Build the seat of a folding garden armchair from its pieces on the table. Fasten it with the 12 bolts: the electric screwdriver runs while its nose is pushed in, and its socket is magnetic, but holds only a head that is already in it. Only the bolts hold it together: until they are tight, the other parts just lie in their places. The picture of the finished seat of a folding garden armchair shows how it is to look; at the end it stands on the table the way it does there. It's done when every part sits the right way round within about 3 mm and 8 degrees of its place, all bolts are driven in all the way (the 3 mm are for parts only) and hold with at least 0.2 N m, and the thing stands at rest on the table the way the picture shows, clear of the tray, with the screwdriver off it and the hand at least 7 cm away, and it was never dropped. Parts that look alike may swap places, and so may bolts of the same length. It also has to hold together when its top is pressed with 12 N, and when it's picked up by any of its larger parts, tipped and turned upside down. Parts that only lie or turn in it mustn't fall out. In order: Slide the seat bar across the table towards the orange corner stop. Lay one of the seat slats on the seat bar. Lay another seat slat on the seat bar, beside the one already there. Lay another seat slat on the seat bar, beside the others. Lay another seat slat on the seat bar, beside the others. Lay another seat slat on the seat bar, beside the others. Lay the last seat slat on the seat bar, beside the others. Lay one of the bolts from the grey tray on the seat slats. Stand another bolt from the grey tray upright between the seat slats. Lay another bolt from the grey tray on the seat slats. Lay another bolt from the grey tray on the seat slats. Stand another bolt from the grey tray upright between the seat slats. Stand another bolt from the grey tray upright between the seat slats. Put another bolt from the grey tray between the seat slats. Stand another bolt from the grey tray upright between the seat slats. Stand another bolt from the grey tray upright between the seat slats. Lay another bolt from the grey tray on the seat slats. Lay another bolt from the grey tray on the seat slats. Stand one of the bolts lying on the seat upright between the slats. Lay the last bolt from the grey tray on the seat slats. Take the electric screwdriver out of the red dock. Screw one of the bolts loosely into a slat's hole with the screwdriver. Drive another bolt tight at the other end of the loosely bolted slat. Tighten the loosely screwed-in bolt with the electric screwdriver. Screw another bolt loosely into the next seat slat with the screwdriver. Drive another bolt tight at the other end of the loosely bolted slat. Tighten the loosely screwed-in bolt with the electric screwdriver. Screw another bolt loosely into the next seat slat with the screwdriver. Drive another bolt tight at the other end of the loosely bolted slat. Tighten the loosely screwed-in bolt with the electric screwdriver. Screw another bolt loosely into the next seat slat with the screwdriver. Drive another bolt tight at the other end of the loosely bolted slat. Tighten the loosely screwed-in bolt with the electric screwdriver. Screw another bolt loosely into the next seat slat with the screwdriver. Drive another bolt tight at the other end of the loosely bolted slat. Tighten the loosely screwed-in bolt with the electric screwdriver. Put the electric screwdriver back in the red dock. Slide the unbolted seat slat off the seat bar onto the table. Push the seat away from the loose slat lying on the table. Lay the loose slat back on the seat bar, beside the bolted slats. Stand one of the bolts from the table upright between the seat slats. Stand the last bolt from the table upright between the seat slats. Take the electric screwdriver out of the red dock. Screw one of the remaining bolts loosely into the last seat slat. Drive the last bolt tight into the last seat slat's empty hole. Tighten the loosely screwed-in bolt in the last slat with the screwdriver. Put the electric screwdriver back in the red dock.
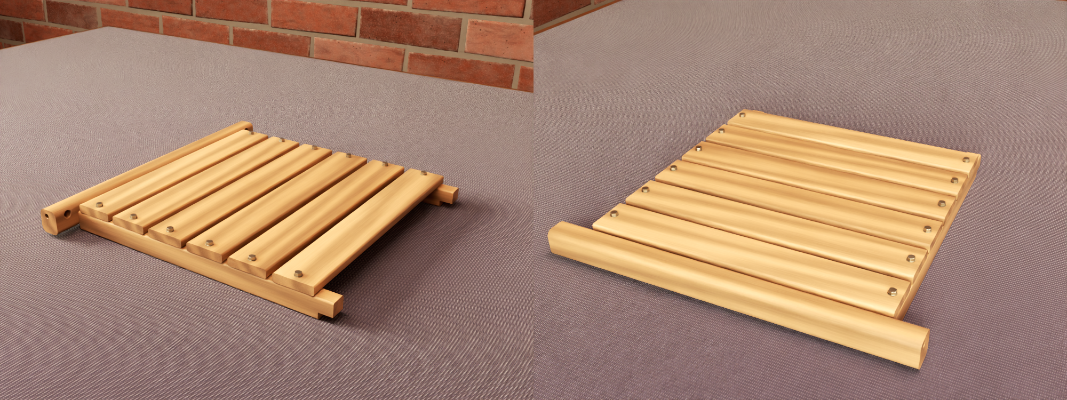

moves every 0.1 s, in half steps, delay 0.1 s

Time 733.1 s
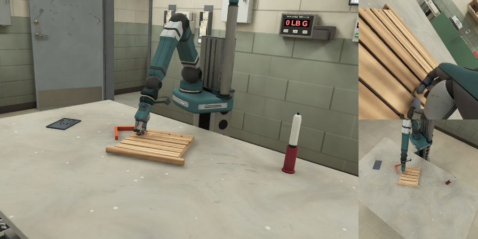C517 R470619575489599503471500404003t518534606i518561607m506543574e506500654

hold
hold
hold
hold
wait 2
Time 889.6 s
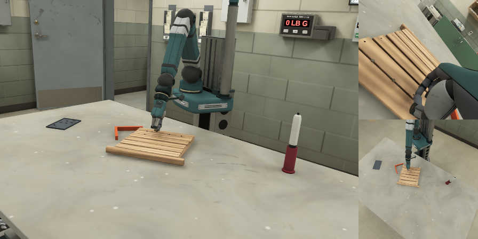C517 R489617581496600502472500404000t518540606i519554607m506543569e514495660

R502506498
R500504498
R500504498
hold
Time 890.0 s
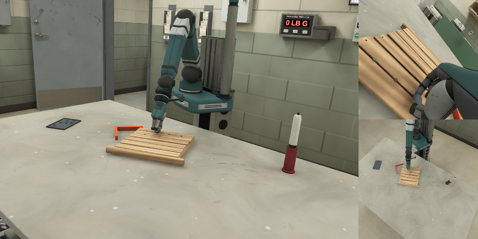C517 R489618580496600502472500404000t518540606i519554607m506543569e513495659

hold
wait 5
Ri500499500
R500498500t500499500i500501500
Rt500496500i500504500
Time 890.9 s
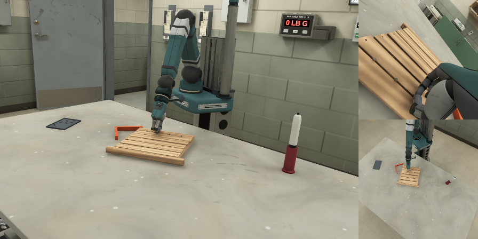C517 R489618580496600502472500404000t518540606i519554608m506543569e513495658

Rt500494500i499506500
Rm500500502
Ri499503500
Rt500498501i500502500m500500502
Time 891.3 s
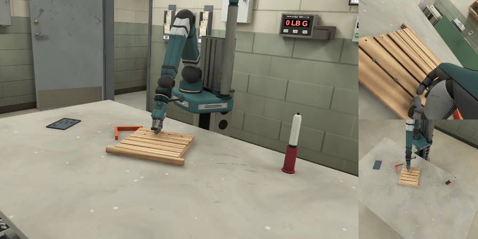C517 R489618580496600502472500404002t518535606i518559608m506543571e513495659

Rm500500502
Rm500500502
R500496500m500500502
R494478500
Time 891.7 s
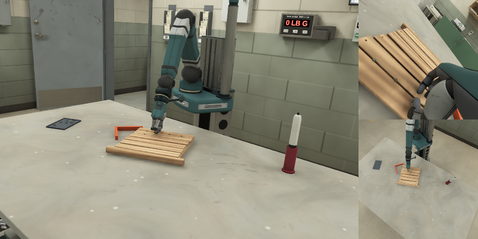C517 R489618580496600502472500404003t517534606i518561608m506543573e513495659

R482462498500502500500
R448464500500510500500
R416478502500516500500
R398488502500520500500
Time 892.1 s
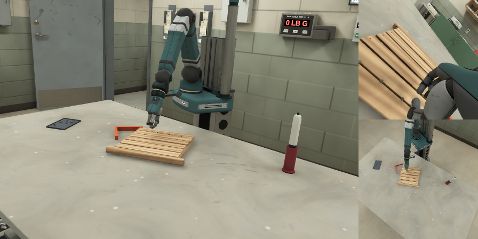C517 R482612580496600502468500405004t517533607i518561608m506543574e513493662

R394490504500520502500
R392494506500518502500
R390496503500518502500
R388498505500518502500
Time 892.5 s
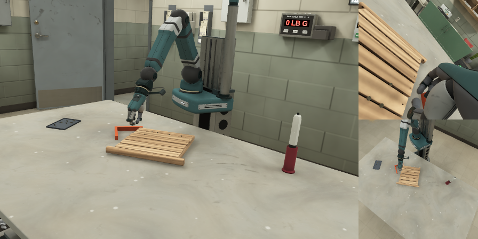C517 R461610580496600503455500411004t517533607i518561608m506543574e506496661

R388496509500518502500
R388496515500518502500
R392496518500516500500
R394496520500516502500
